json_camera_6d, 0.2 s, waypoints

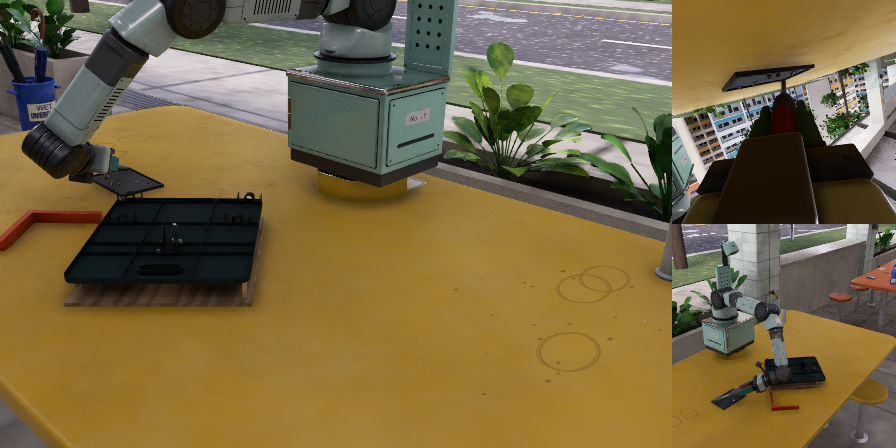R -460 -121 1316, 1 0 100, -99 -13 1, 35. Camera 479, 2 -92 -39
{"arm": {"position": [-0.460, -0.121, 1.316], "rotation": [-0.130, 0.991, -0.001, -0.991, -0.130, 0.007], "gripper": 0.035}}

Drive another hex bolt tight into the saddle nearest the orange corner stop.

{"arm": {"position": [-0.460, -0.122, 1.307], "rotation": [-0.131, 0.991, 0.004, -0.991, -0.131, 0.008], "gripper": 0.025}}
